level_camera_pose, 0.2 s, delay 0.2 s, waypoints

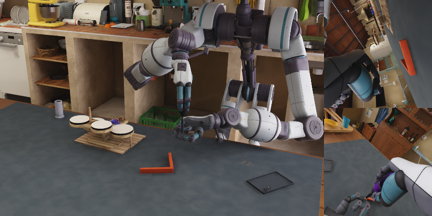R 86 517 1349, 0 100 0, -11 0 -99, 24, tips 22 36 153, 33 80 154, 9 82 154. L 82 658 1343, -43 13 -89, 89 20 -40, 0, tips 23 -50 133, 28 -65 135, 9 -55 82. Base. Camera 1547, 0 37 93, 100 0 0
R522629587500600500489500401024t500500500i500500500m500500500 L520665586457513411589520460000t500500500i500500500m500500500 B500500500

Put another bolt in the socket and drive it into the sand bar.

R522633588502600500489501401010t502529490i498490497m499483493 L521664586t502496498i501503498m500500499 B501500500
